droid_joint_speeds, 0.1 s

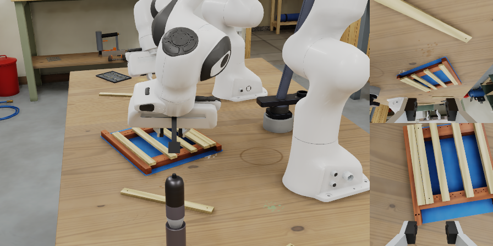R joints 38 -5 -4 156 62 31 -123, 378 -108 156, -10 49 -87, 98 21 1, 36. L joints -8 -12 0 157 40 47 43, 428 353 186, 0 -47 -88, 99 -13 7, 36. Camera 587 1299 625, -18 -90 -40, -98 21 -2

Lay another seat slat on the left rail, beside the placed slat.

[-0.41, -0.41, -0.54, 0.10, 0.15, 0.81, -0.53, 0.55, 0.14, 0.20, -0.03, 0.13, -0.14, -0.55, -1.52, 0.55]
